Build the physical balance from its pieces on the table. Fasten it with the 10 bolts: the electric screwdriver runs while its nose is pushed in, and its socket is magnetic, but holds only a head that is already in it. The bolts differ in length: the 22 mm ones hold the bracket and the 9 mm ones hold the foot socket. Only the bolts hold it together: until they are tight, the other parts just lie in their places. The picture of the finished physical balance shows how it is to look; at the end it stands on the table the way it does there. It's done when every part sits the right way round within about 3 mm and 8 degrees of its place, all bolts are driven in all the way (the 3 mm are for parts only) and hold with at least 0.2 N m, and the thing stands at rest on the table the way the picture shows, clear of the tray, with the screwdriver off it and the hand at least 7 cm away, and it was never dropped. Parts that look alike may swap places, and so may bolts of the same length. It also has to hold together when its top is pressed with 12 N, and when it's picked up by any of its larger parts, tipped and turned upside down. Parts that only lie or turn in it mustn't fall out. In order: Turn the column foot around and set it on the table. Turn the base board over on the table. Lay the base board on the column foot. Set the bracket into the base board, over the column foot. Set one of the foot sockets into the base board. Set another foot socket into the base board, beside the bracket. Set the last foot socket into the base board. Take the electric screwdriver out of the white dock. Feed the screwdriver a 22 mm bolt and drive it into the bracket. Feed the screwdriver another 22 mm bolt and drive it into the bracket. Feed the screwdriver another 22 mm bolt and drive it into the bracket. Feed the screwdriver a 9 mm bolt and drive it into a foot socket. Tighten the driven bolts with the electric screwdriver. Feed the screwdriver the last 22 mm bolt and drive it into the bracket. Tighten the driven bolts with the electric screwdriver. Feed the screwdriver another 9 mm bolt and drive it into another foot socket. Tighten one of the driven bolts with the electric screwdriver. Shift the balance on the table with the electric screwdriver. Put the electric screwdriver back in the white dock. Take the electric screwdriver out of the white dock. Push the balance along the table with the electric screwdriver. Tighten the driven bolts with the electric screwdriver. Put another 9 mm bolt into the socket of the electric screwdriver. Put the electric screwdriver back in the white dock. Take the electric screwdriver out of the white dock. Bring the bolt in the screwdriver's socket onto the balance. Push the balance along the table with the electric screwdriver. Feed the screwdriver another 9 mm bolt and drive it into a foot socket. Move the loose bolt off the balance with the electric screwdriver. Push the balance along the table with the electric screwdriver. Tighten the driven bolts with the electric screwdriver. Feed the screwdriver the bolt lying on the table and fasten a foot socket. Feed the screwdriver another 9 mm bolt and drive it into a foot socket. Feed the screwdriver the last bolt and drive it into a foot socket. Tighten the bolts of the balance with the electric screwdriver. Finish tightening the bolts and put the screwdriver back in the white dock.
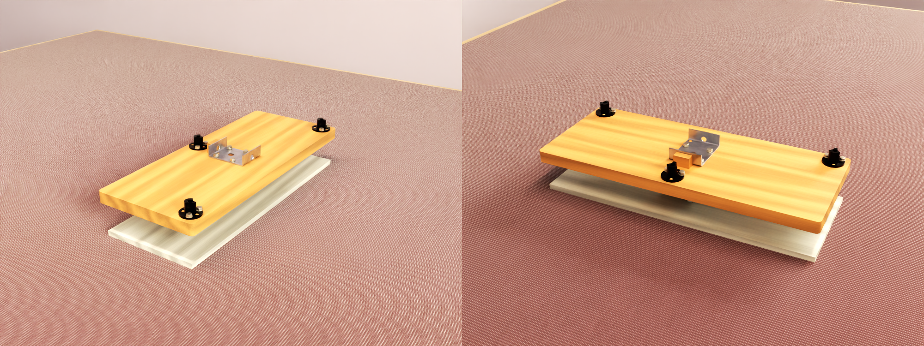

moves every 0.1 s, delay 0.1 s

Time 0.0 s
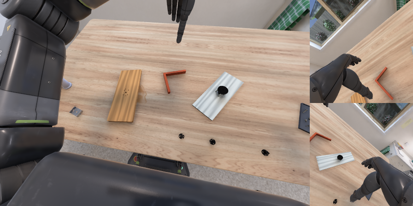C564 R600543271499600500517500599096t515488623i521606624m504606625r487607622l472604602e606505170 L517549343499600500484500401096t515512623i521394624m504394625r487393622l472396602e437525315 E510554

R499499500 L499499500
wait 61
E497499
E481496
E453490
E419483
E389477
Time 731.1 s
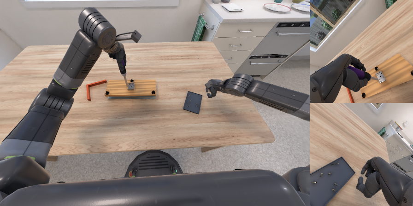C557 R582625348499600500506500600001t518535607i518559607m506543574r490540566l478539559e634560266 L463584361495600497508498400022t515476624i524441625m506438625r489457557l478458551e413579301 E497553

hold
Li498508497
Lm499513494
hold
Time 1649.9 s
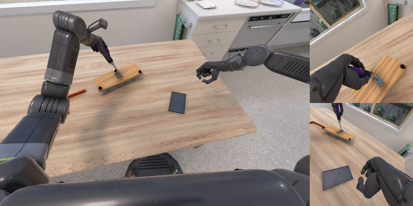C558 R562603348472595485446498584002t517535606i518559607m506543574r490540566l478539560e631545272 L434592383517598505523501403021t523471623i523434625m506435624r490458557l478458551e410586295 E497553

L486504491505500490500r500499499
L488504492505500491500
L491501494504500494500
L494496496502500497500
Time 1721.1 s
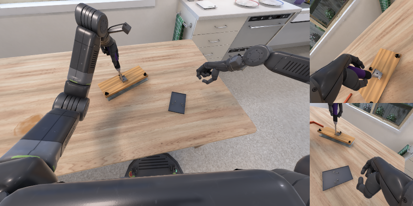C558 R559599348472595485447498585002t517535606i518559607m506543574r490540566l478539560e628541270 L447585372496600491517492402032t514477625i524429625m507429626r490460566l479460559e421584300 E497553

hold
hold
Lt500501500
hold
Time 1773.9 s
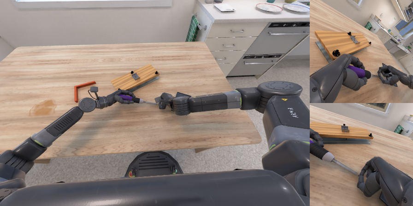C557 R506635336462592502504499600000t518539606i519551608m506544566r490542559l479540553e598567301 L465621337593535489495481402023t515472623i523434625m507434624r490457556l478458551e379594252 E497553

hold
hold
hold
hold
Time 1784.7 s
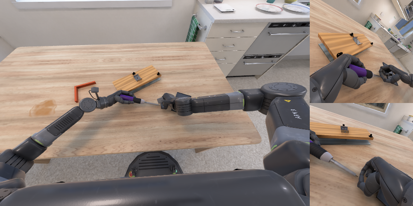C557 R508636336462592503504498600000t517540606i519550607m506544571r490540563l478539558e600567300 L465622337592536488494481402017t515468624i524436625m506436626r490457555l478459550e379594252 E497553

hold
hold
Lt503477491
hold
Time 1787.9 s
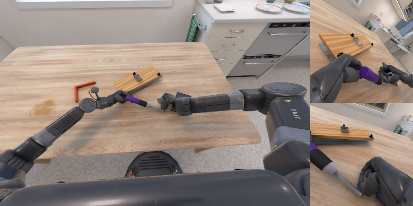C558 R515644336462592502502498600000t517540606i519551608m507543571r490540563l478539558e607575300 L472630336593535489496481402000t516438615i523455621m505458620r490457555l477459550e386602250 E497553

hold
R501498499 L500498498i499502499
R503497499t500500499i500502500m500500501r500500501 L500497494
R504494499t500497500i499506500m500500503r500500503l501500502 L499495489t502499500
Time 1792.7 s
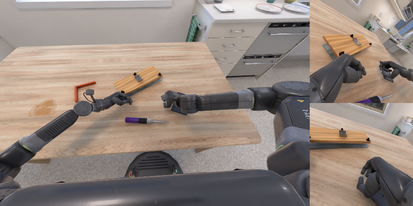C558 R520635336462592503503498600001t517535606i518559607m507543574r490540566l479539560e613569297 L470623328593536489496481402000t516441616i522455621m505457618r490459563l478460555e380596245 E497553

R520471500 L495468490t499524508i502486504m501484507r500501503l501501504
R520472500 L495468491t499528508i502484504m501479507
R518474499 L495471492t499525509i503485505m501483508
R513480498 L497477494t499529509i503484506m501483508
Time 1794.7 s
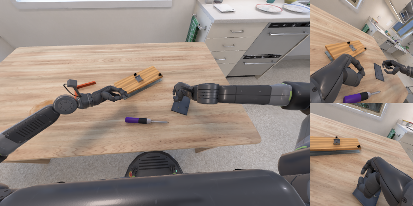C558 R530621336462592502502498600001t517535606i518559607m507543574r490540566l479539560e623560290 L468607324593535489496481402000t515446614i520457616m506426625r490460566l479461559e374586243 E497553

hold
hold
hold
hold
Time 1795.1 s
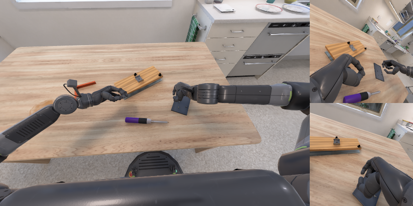C558 R530621336462592502502498600001t517535606i518559607m507543574r490540566l479539560e623560290 L468607324593535489496481402000t515446614i520457616m506426625r490460566l479461559e374586243 E497553

hold
hold
hold
hold
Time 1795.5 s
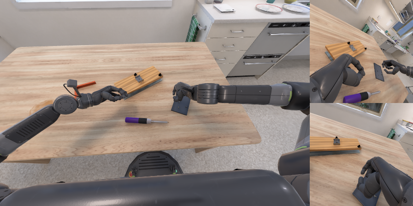C558 R530621336462592502502498600001t517535606i518559607m507543574r490540566l479539560e623560290 L468607324593535489496481402000t515446614i520457616m506426625r490460566l479461559e374586243 E497553

hold
hold
hold
hold
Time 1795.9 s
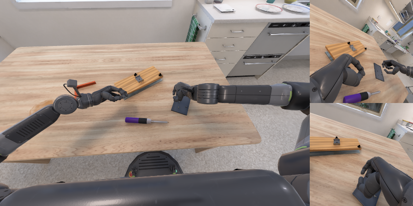C558 R530621336462592502502498600001t517535606i518559607m507543574r490540566l479539560e623560290 L468607324593535489496481402000t515446614i520457616m506426625r490460566l479461559e374586243 E497553

hold
hold
hold
hold
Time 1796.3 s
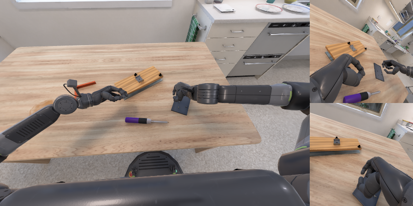C558 R530621336462592502502498600001t517535606i518559607m507543574r490540566l479539560e623560290 L468607324593535489496481402000t515446614i520457616m506426625r490460566l479461559e374586243 E497553

hold
hold
hold
hold
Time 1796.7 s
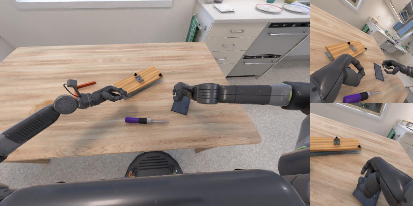C558 R530621336462592502502498600001t517535606i518559607m507543574r490540566l479539560e623560290 L468607324593535489496481402000t515446614i520457616m506426625r490460566l479461559e374586243 E497553

B498499500
B490494500
B478485500
B466477501
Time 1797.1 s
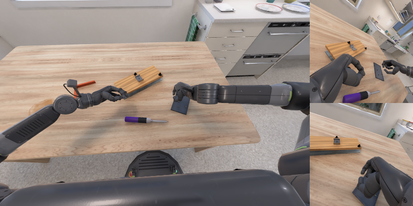C558 R532621333462593502502499600001t517535606i518559607m507543574r490540566l479539560e626560286 L470608322593535489496480402000t515446614i520457616m506426625r490460566l479461559e377585239 E497553

B458472501
B456471500
B460474500
B469480501
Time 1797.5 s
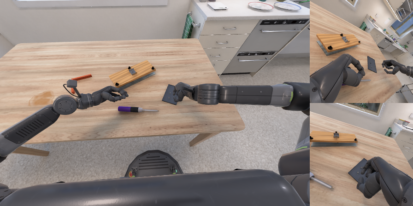C558 R526614329462592503503498600001t517535606i518559607m507543574r490540566l479539560e617554283 L463601318593536488495481402000t515446614i520457616m506426625r490460566l479461559e368580238 E497553

B481487501
hold
hold
hold
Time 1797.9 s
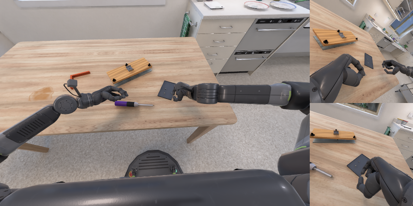C558 R520615338462592502502498600001t517535606i518559607m507543574r490540566l479539560e612554292 L457602327593536489496481402000t515446614i520457616m506426625r490460566l479461559e364580246 E497553

hold
R502498498 L501498497
hold
hold
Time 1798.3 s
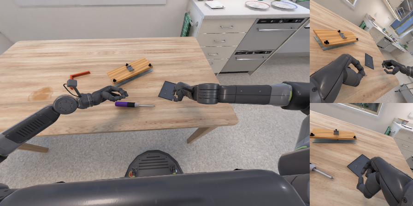C558 R526618333462592502502498600001t517535606i518559607m507543574r490540566l479539560e618557287 L463604321593535489496481402000t515446614i520457616m506426625r490460566l479461559e370582240 E497553

hold
hold
hold
hold
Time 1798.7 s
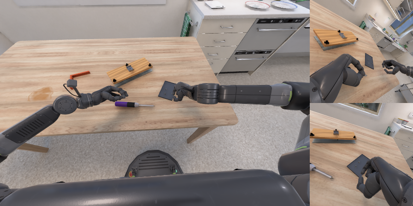C558 R526618333462592502502498600001t517535606i518559607m507543574r490540566l479539560e618557287 L463604321593535489496481402000t515446614i520457616m506426625r490460566l479461559e370582240 E497553

hold
hold
hold
hold
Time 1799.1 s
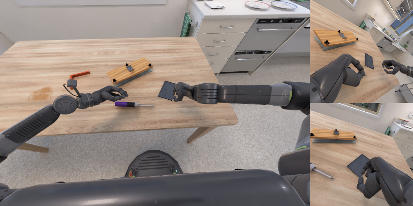C558 R526618333462592502502498600001t517535606i518559607m507543574r490540566l479539560e618557287 L463604322593535489496481402000t515446614i520457616m506426625r490460566l479461559e370582240 E497553

hold
hold
hold
hold
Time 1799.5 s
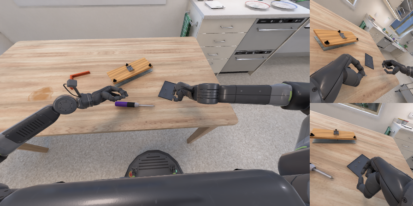C558 R526618333462592502502498600001t517535606i518559607m507543574r490540566l479539560e618557287 L463604321593535489496481402000t515446614i520457616m506426625r490460566l479461559e370582240 E497553

hold
hold
hold
hold
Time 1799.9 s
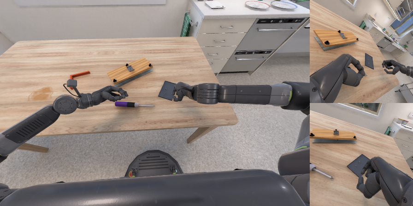C558 R526618333462592502502498600001t517535606i518559607m507543574r490540566l479539560e618557287 L463604321593535489496481402000t515446614i520457616m506426625r490460566l479461559e370582240 E497553

hold
hold
Lt500535510i503475509
Li502472511m500497501r500500502
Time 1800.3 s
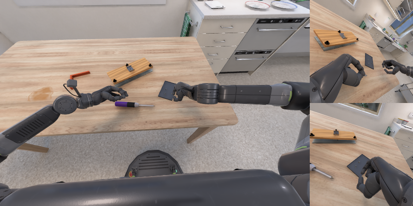C558 R526618333462592502502498600001t517535606i518559607m507543574r490540566l479539560e618557287 L463604321593535489496481402000t515446614i520457616m506426625r490460566l479461559e370582240 E497553

Lt499546512i503460513m500489502r499501516l500502507
Lt497557510i503446511m499479501r498487542l500498530
Lt497562509i501444510m498478501r498456552l496472547
Lt503531498i498471496m498480498r498441536l492442536
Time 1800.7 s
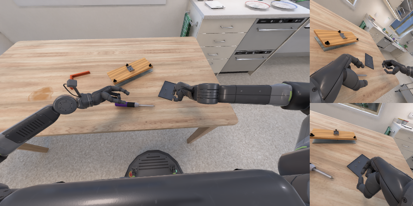C558 R526618333462592502502498600001t517535606i518559607m507543574r490540566l479539560e618557287 L463604321593535489496481402064t512491626i523414628m505409627r489456599l480463581e370582240 E497553

Lt503514497i498487496m499488498r499450512l493446513
Lr500476500l497467496
Lr500488498l500485494
Ll500491496
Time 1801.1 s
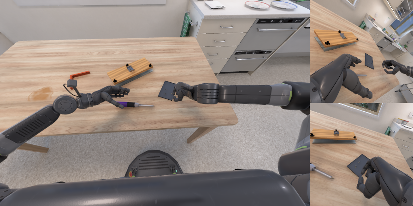C558 R526618333462592502502498600001t517535606i518559607m507543574r490540566l479539560e618557287 L463604321593535489496481402096t515512623i521398626m504394625r488397623l472402605e370582240 E497553

Lr500497499
Lt500498501i500498499m500503500r500502500l500499500
R500497500 L500500500500500502500t500499501i500496499m500501500r500501500
R500495499 L499500501501500504500t500497501i500498499m500502500r500502500l500501501
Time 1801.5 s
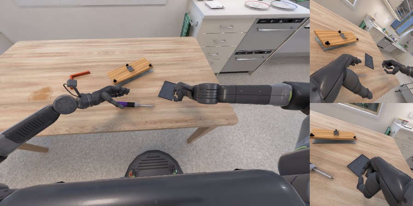C558 R526618333462592502502498600001t517535606i518559607m507543574r490540566l479539560e618557287 L463604322593536489496481402096t515512623i521400626m504395625r488395622l472397603e370582240 E497553

R500490499 L499501502502501508500
R501485500 L500503502502502512500l500499500
R501479501 L499504504503502517500t500497501i501499499r500504500l500502501
R501475500 L498505505504502522500t500491502i500499500m500502500r500505500l500503502
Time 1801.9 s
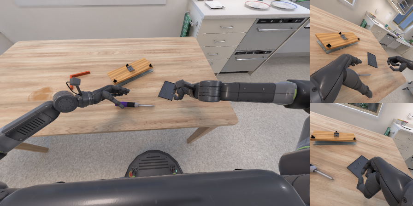C558 R526613333462592503502498600001t517535606i518559607m507543574r490540566l479539560e619555287 L462606322587548488497482402095t515509624i520401626m504396625r488396622l472398603e370581242 E497553

R500472499 L497506506505502525500t501482504i500504501m500505501
R499471499 L497507506505502526500t501473503i500509502m500508501r500502500
R499474499e500485500 L497508507505502526500t501475501i500511502m500507501r500502500l500501500
R500478500 L498508507505502526500t501479499i500510501m500506500
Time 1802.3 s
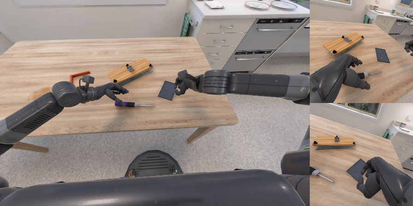C558 R525601333462592503502498600001t517535606i518559607m507543574r490540566l479539560e619549286 L460610326562578491499489401059t516482628i521410628m504404626r488401622l472403606e373582251 E497553

R500485500 L499509506505502527500t500492498i500504500r500502500l499500500
R500489500 L499509505505502527500t501490496i500507499m500509499r500503500l499500500
R500494499 L499508505505503526500t500496497i500505499m500508499r500504500l500501500
L499508505504503525500t500506499i500503498m500508499r500509500l500503501
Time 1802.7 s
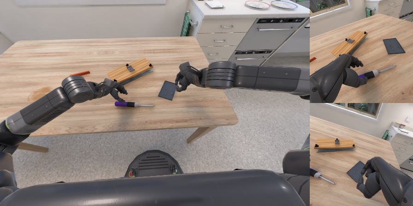C558 R526596333462592502502498600001t517535606i518559607m507543574r490540566l479539560e619546285 L458614328530595495499495400036t516468624i521420628m504413625r488405622l473407608e378584262 E497553

L499507505504502523500t499518500i500499498m500506500r500512500l500507501
L499506504503502519500t499510500i500506498m500511500r500518500l499510501
L499505502503501514500t499509500i500501499m500504500r500508500l500507500
L499503501502501509500t500505500i500498499m500499500r500501500l499500499
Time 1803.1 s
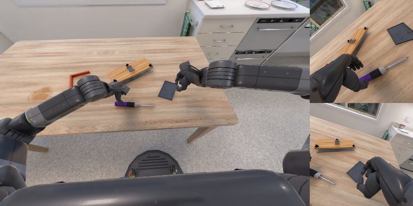C558 R525596333462592502502498600001t517535606i518559607m507543574r490540566l479539560e619546285 L456617330503600499498499400043t515482624i521424626m504423625r488422622l473419610e384586270 E497553

R500499499 L500501500501501505500t500505500m500497500l500498499
hold
hold
hold
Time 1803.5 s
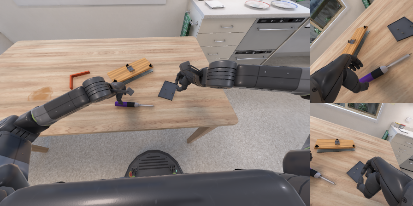C558 R526596333462592502502498600001t517535606i518559607m507543574r490540566l479539560e619546285 L456618331499600500497500400052t515487624i521420625m504420625r488419622l473417609e385586272 E497553

hold
hold
hold
hold
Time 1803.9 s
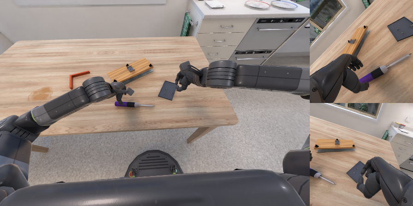C558 R526596333462592502502498600001t517535606i518559607m507543574r490540566l479539560e619546285 L456618331499600500497500400052t515487624i521419625m504420625r488419622l473417609e385586272 E497553

hold
hold
hold
hold
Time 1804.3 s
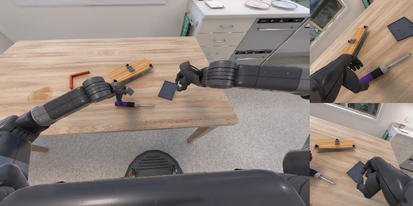C558 R526596333462592502502498600001t517535606i518559607m507543574r490540566l479539560e619546285 L456618331499600500497500400052t515487624i521419625m504420625r488419622l473417609e385586272 E497553

hold
hold
hold
hold
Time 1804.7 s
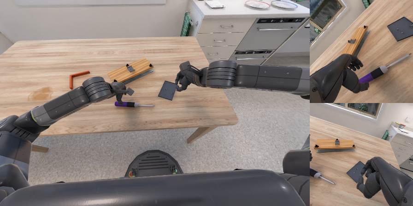C558 R526596333462592502502498600001t517535606i518559607m507543574r490540566l479539560e619546285 L456618331499600500497500400052t515487624i521419625m504420625r488419622l473417609e385586272 E497553

hold
hold
hold
hold
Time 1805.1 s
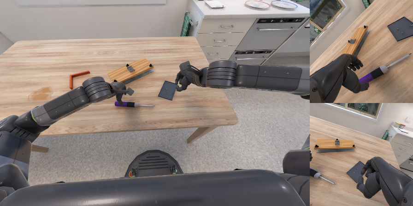C558 R526596333462592502502498600001t517535606i518559607m507543574r490540566l479539560e619546285 L456618331499600500497500400052t515487624i521419625m504420625r488419622l473417609e385586272 E497553

hold
hold
hold
hold
